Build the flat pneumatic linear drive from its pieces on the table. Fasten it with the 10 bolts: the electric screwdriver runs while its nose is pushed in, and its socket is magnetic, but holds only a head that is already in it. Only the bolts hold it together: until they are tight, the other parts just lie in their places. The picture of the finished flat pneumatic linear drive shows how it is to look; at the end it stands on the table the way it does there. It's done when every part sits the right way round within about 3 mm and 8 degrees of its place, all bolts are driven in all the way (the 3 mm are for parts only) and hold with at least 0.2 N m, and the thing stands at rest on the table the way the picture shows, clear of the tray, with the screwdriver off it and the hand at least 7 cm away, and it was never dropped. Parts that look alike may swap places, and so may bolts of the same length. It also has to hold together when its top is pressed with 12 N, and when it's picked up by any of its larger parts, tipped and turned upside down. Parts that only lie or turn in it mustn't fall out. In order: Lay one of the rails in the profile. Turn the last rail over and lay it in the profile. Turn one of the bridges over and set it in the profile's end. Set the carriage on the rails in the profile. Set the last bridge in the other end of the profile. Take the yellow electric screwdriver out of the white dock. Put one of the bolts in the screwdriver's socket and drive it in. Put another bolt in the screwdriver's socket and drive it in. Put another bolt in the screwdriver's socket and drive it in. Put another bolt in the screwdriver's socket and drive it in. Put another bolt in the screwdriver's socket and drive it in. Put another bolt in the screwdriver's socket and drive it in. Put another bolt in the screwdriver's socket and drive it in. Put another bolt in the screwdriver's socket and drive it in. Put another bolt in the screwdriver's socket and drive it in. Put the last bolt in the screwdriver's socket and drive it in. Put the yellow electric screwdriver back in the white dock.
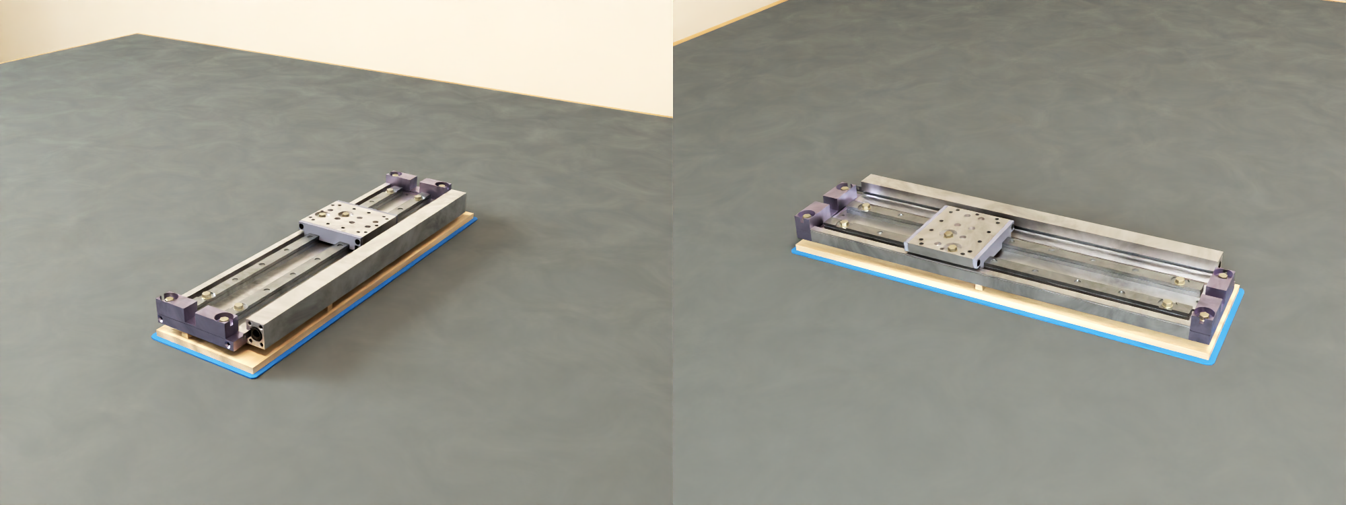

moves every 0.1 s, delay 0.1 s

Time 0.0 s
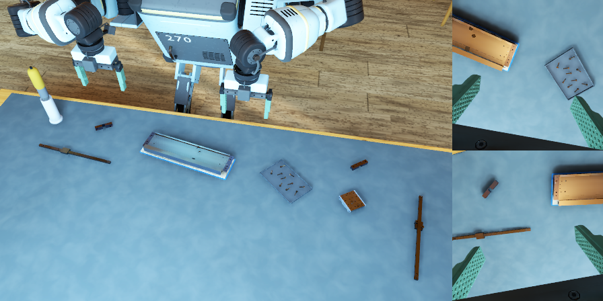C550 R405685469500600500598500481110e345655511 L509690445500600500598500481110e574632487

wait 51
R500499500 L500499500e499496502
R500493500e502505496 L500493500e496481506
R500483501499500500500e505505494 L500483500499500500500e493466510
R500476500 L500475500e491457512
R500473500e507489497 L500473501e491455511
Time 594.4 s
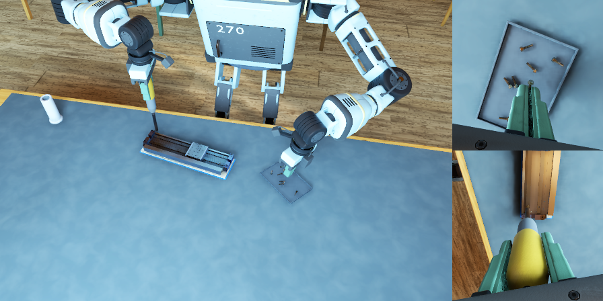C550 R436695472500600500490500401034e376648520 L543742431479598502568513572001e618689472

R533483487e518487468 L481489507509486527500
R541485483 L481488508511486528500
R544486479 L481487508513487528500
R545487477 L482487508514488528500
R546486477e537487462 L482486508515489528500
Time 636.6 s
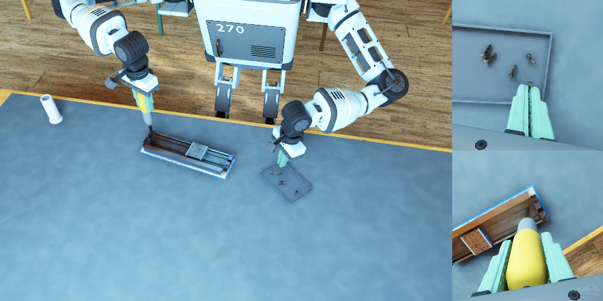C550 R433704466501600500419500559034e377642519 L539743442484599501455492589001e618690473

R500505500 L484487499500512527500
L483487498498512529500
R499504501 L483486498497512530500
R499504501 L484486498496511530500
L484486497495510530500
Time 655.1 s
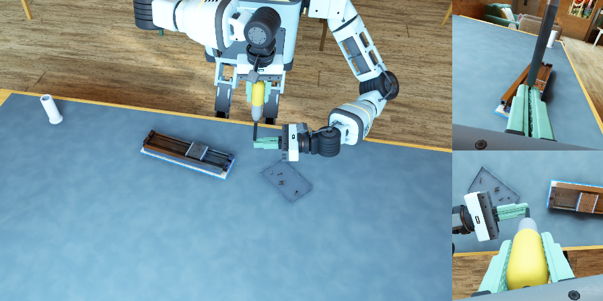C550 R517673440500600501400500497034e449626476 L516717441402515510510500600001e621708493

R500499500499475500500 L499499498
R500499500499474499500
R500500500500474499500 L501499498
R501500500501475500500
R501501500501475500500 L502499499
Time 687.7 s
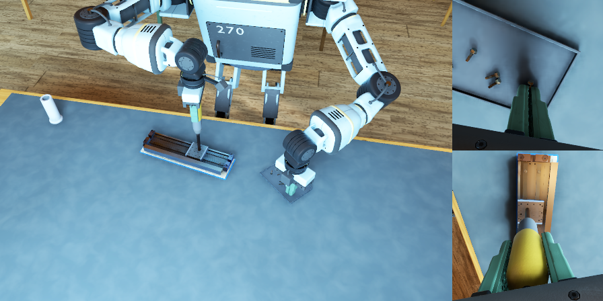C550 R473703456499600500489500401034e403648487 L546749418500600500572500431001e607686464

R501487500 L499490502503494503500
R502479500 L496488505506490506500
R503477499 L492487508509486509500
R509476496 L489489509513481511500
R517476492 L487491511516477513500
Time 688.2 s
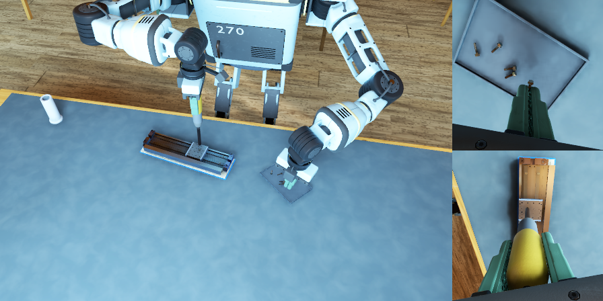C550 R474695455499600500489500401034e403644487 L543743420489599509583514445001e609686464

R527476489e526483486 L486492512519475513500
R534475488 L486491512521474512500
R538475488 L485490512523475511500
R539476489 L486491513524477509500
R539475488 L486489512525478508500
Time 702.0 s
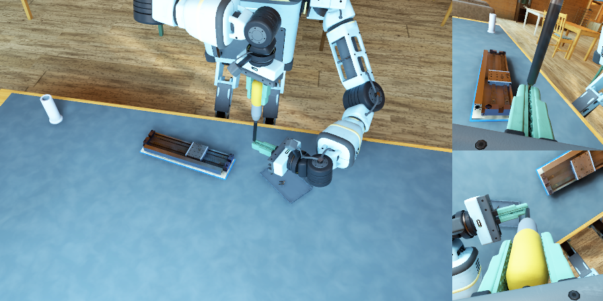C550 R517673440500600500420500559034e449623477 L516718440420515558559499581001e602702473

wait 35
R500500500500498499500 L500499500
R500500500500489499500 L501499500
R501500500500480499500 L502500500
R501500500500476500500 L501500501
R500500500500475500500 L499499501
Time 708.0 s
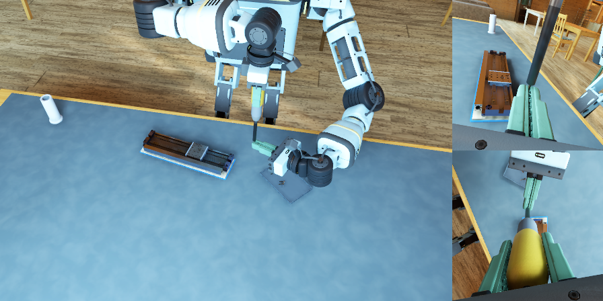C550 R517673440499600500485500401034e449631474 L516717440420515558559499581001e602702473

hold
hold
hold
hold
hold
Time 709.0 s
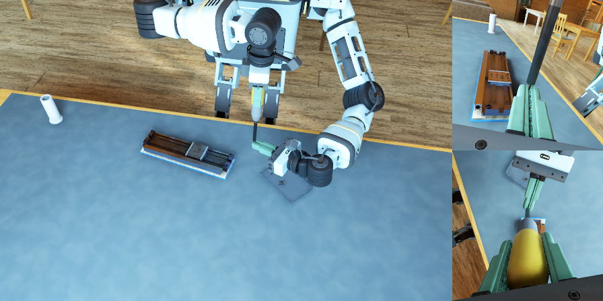C550 R517673440499600500489500401034e449631474 L516717440420515558559499581001e602702473

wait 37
L500500500500500500514
L500500500500500500510
hold
hold
hold
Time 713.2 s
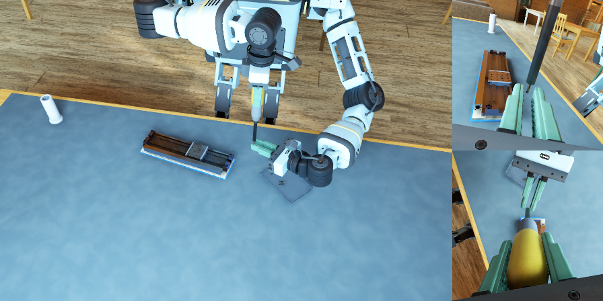C550 R517673440499600500489500401034e449631474 L516717440420515558559499581011e602702473

L502500499
L504501497
L507502495502499496500
R499499501 L508504493505498491500
R496500502 L509506493509496484500
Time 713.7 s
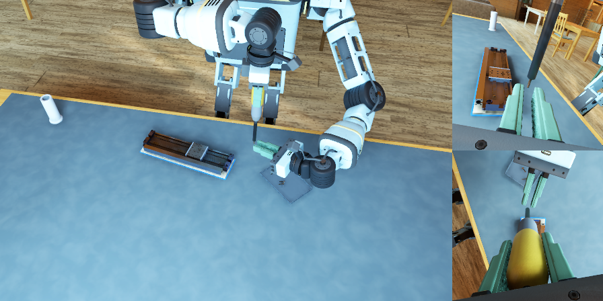C550 R517673440499600500489500401034e449631474 L519718439420517558558494582011e603701472

R490503505 L509507494513494478500
R480508509 L507509495517491472500
R471512512e466503504 L505510497519489468500
R464514516 L505511497520486467500
R459515520 L506510497519484466500
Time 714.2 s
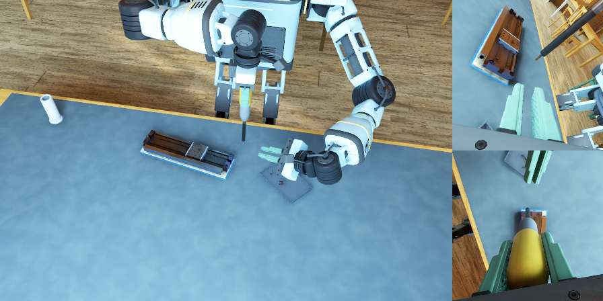C550 R507677444499600500489500401034e439632475 L522723436425538554531448579011e607695470

R455516522 L507512497518482467500
R453514523 L507509496517480468500
R453517522 L506509497517478468500
R456519521 L506508497516476469500
R463520518 L507509497514474470500
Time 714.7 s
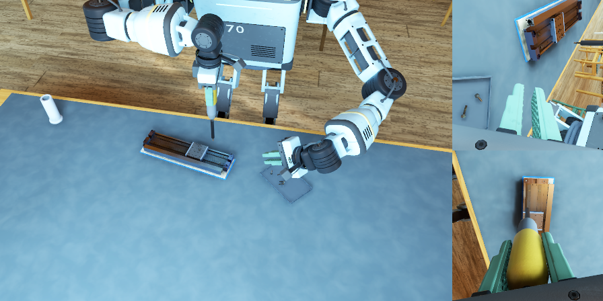C550 R482687455499600500489500401034e413638482 L526728434437563545464424555011e612686467

R471518514 L507510497513472471503
R481517510 L507509496512471472500
R490515505 L506509496510470474495
R496511502 L506509496509468474500
R499506500e499500500 L507509496508467475500
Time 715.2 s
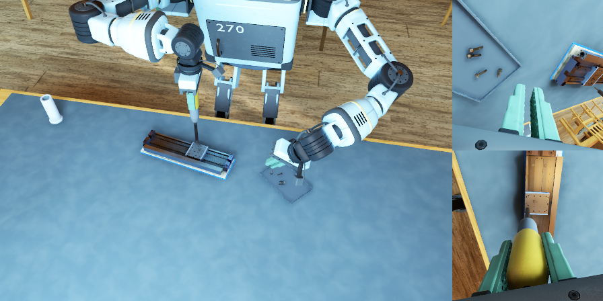C550 R471697461499600500489500401034e400644490 L529733433454582532414450505009e613679464

L508508496506465477500e500488493
R500500500 L508509496504465478500
L507507495502464479500
L507508496501463480500
L507508496499462482500
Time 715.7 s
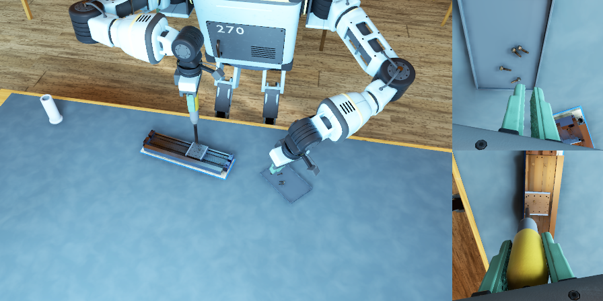C550 R470698461499600500489500401034e400645490 L534739430477596515422492438009e612673461

L508508496498462483500
L507509496497464485500
L506509497496468488500
L505510498496475491500
L504510498497483494500
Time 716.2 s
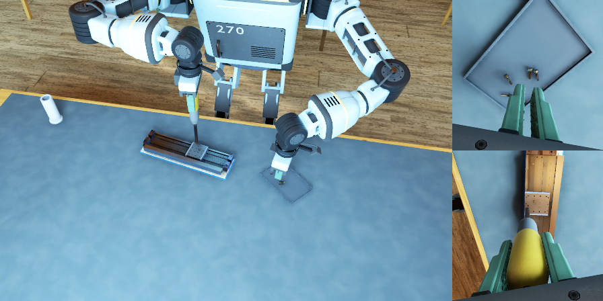C550 R470698461499600500489500401034e400645490 L537743428496600503468501405009e608672459

L502509499498491497500e495500498
L501506500
L501503500
L500501500500500500500
hold
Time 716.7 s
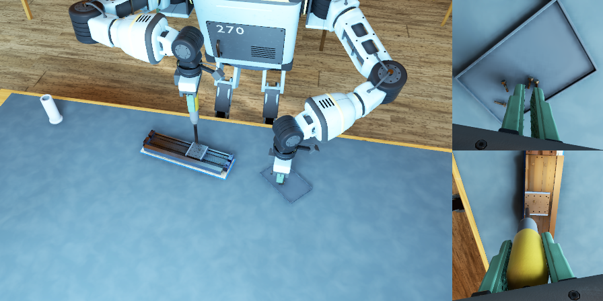C550 R470698461499600500489500401034e400645490 L538746428500600500479500402009e607673458

hold
hold
hold
hold
hold
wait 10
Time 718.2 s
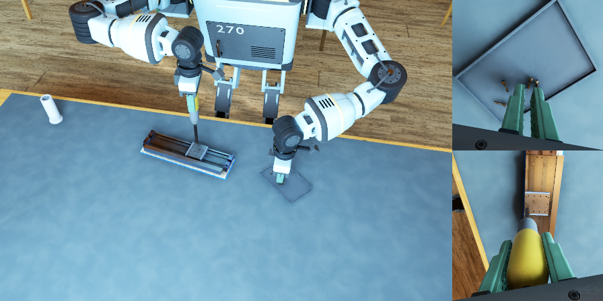C550 R470698461499600500489500401034e400645490 L538746428500600500479500402009e607673458

hold
hold
hold
hold
hold
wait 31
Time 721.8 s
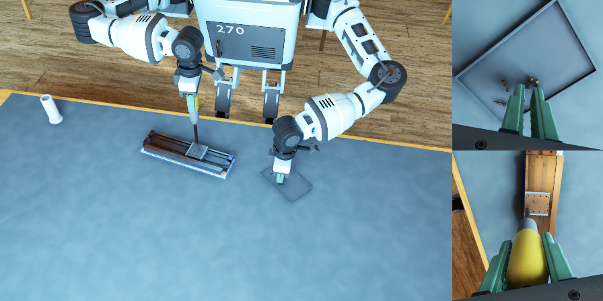C550 R470698461499600500489500401034e400645490 L538746428500600500479500402009e607673458

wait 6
L501500500500500500491
R502502499 L504501498
R503505499 L507501496500499500500
R502504499 L509502494500498500500
R501502499 L509502493
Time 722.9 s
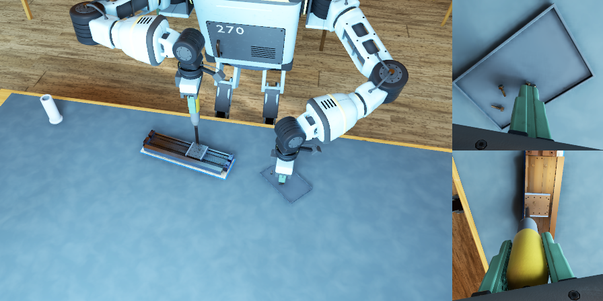C550 R471699460499600500489500401034e400646490 L541747426500600500481500402000e608673459

R501501498 L507503495500499500500
R501500498 L505504497
L503504499
R502498500499500500500 L502502500
L503502503
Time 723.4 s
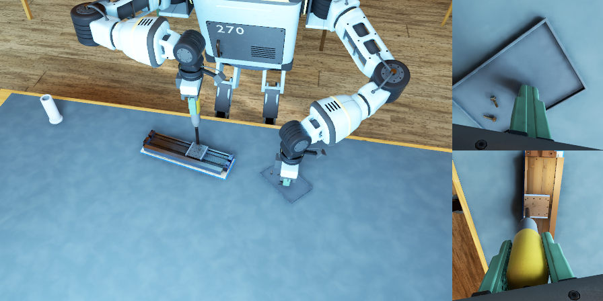C550 R471700460499600501489501401034e401646489 L543748425500600500481500402000e609673460

R501499501 L506502504
R499500501 L508502505
R498500501 L508502505
R498499500 L508500506
R499499498 L509499506
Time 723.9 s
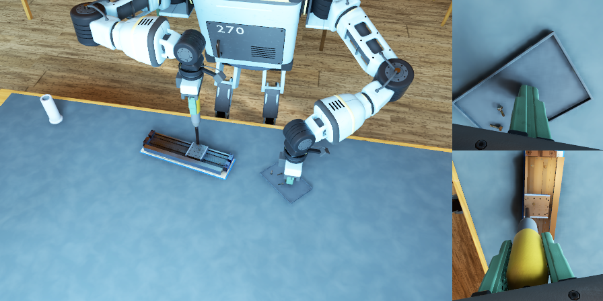C550 R471700460499600500489500401034e401646489 L546749427500600500481500402000e612674461

R500499497 L509499505
R501499498 L509500504
R502499499 L508500505
R503499500 L506499505
R501500500 L502496502
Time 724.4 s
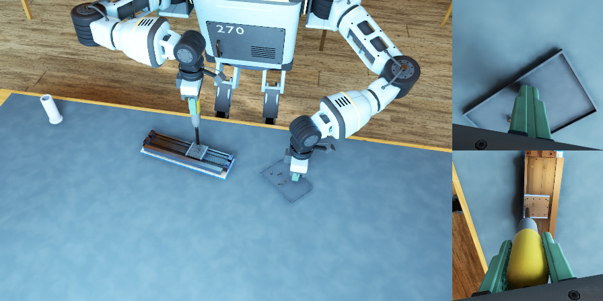C550 R472700460499600501489501401034e401646489 L551748430500600500481500402000e617673464

L498494500
R499500500 L492495500
L487497501500500500530
L487499500
L490500499
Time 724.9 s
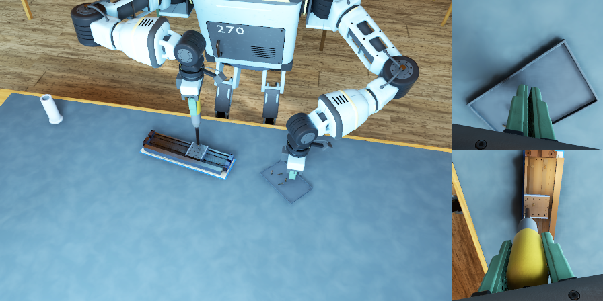C550 R472700460499600500489500401034e401646489 L547746430500600500482500402017e615673462

L494500500
hold
hold
hold
hold
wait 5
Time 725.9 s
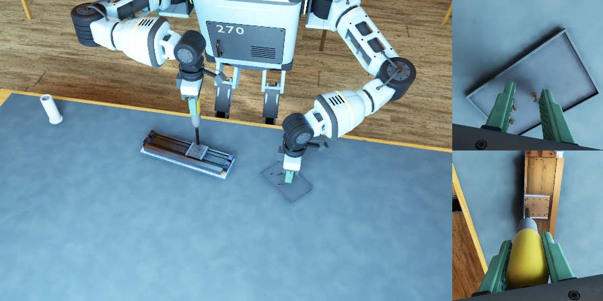C550 R472700460499600500489500401034e401646489 L545746430500600500481500402030e613673462

hold
hold
hold
hold
hold
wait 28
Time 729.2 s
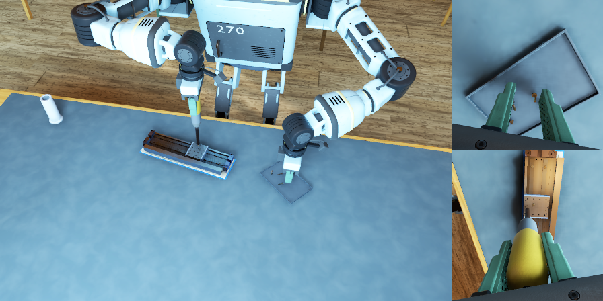C550 R472700460499600500489500401034e401646489 L545746430500600500481500402030e613673462

hold
hold
hold
hold
hold
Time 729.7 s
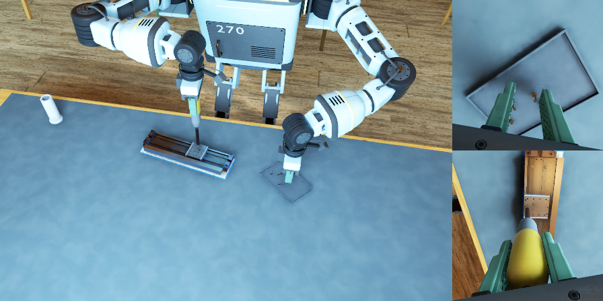C550 R472700460499600500489500401034e401646489 L545746430500600500481500402030e613673462

hold
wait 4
R500499500499500499500
hold
hold
hold
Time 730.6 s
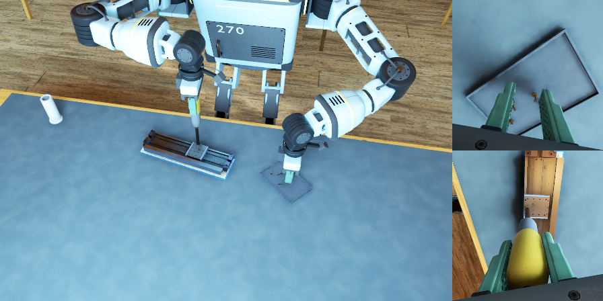C550 R471700460499600500489500401034e401646489 L545746430500600500481500402030e613673462

hold
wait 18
L500499500500500500479
R500501500 L499497499500499500500
R500503500 L498495498500497500500
R500504500499500500500 L494493496500493500500
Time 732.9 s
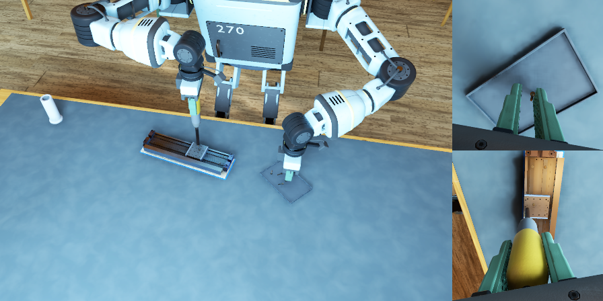C550 R471701460499600500489500401034e400647489 L545745430500600500483500401008e613673461

R500504499 L489493493500489500500
R501504499 L486496491500486500500
R500506499 L485500490500486500500
R500506499 L487504491500487500500e485501494
L491507493500490500500
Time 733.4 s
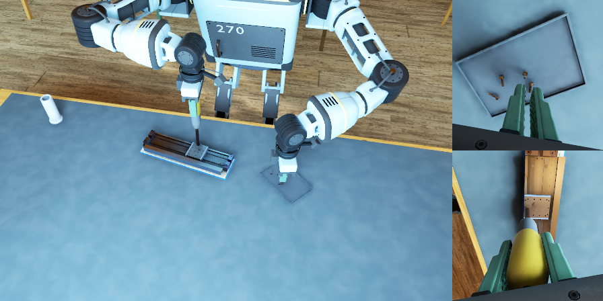C550 R472702460499600500489500401034e401647489 L539743426500600500504500400008e608673459

R500504499 L495507497500495500500
R500505499 L498505500
hold
L500501499
R500504499
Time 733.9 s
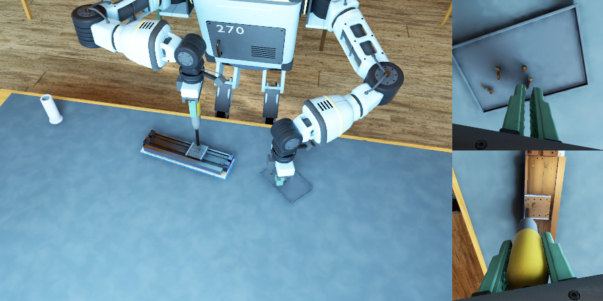C550 R472703460499600501489500401034e401647489 L537746425500600500511500401008e604674458

hold
hold
R500505500
hold
hold
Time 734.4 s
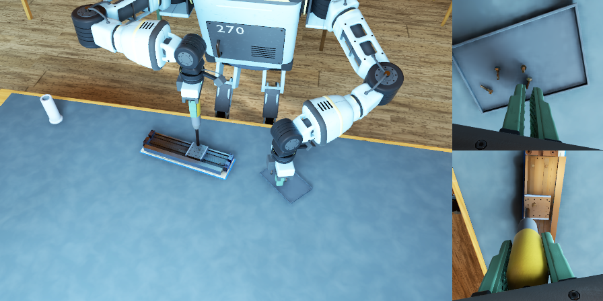C550 R472703460499600500489500401034e401648489 L537746425500600500511500401008e604674458

hold
hold
hold
hold
hold
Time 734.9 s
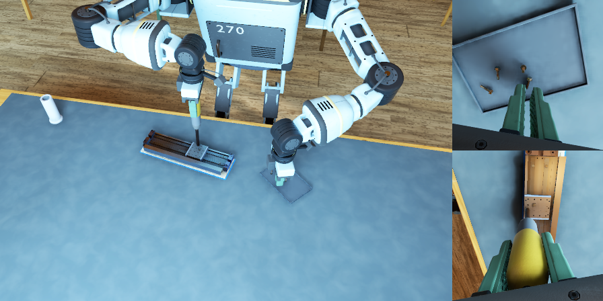C550 R472703460499600500489500401034e401648489 L537746425500600500511500401008e604674458

R500504500
hold
L500500500
hold
hold
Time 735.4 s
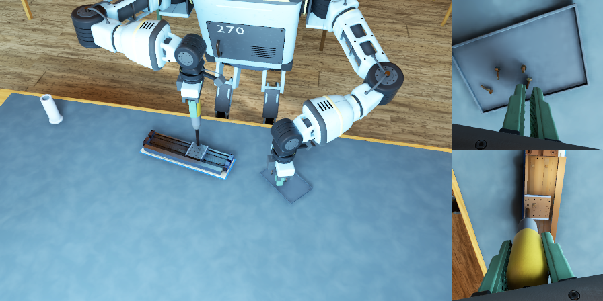C550 R472703460499600500489500401034e401648489 L537746425500600500511500401008e604674458

R500505500
hold
R500504499
R500504499
hold
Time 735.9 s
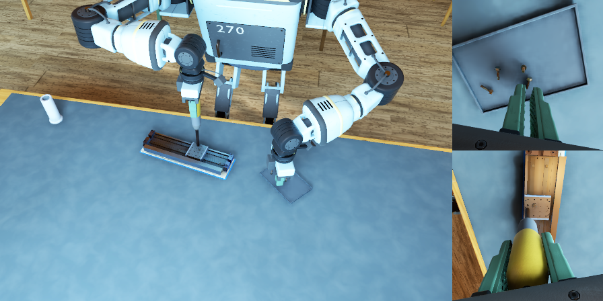C550 R472703460499600500489500401034e401648489 L537746425500600500511500401008e604674458

R500505499
hold
R500504499
hold
R499504499
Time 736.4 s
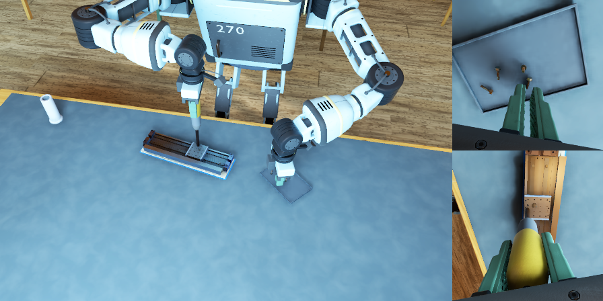C550 R472704460499600500489500401034e401648489 L537746425500600500511500401008e604674458

hold
R500505499
hold
hold
hold
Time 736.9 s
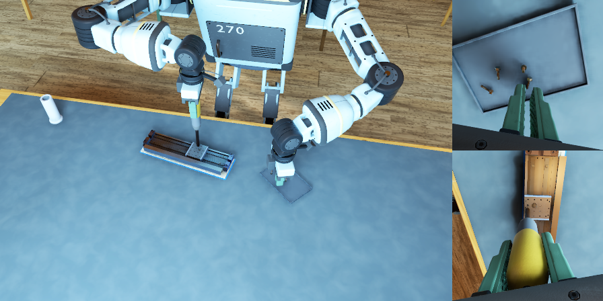C550 R471704460499600500489500401034e401648489 L537746425500600500511500401008e604674458

hold
hold
hold
hold
hold
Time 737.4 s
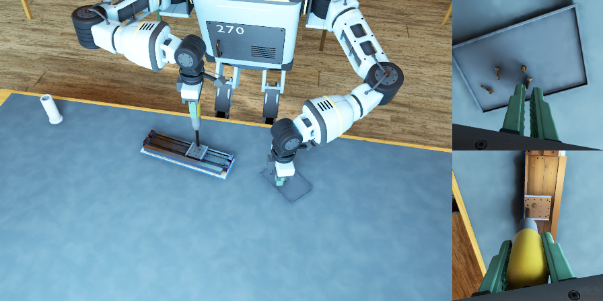C550 R471704460499600500489500401034e401648489 L537746425500600500511500401008e604674458

hold
hold
hold
hold
hold
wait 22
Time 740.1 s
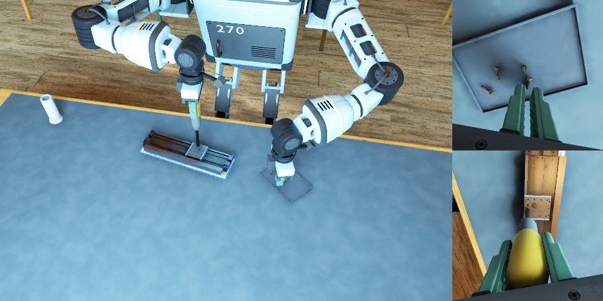C550 R471704460499600500489500401034e401648489 L537746425500600500511500401008e604674458

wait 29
R500501500
R500496500
R500489500
R500481500
R499474500
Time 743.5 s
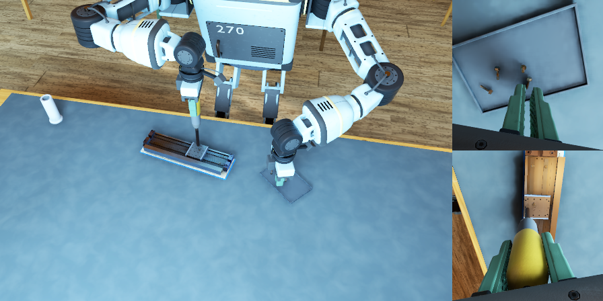C550 R471701460499600500489500401034e400647489 L537746425500600500511500401008e604674458

R499474499
R499480499e501486500
R501486500 Le500500500
R501493501e501496500
hold
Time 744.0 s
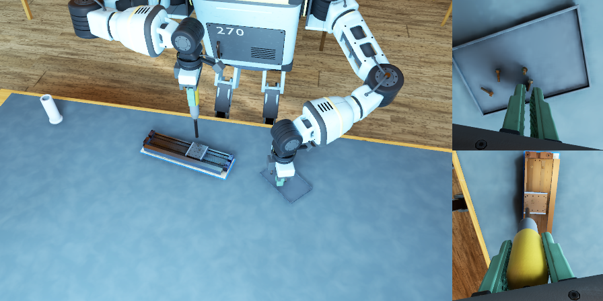C550 R472689460499600499489498401034e401639490 L537745424500600499511499401008e605674458

R499503501
hold
hold
hold
hold
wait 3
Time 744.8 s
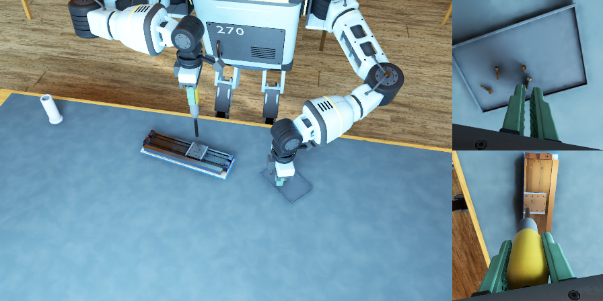C550 R471690460499600499489499401034e401641490 L537746425500600500511500401008e605675458

hold
R500499500501500500500
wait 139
L500500501500500500492
L501501502
L502501503
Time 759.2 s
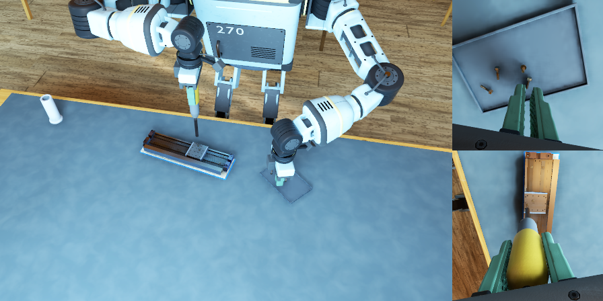C550 R471690460499600500489500401034e401641490 L537746425500600500511500401008e605675458

L503501505
L504502506
L505503505
L506502503
L507501502
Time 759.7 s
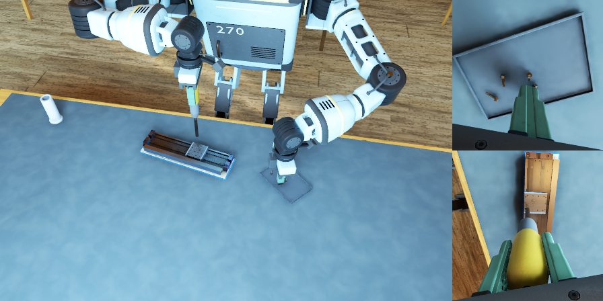C550 R471690460499600500489500401034e401641490 L539747427500600500511500401000e607675459

L507499501
L505497501
L503495501500500500514
L501495501500500500512
L500495500
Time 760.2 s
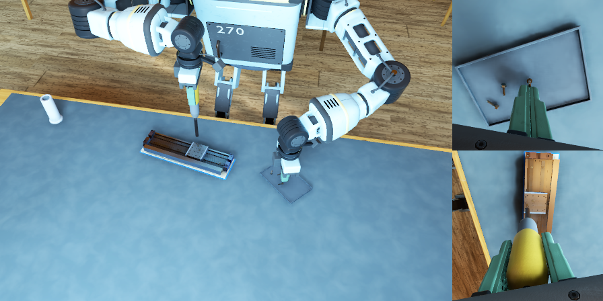C550 R471690460499600500489500401034e401641490 L542746428500600500511500401012e610674460

L500497500
hold
hold
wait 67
L500500500500500500488
L499500500
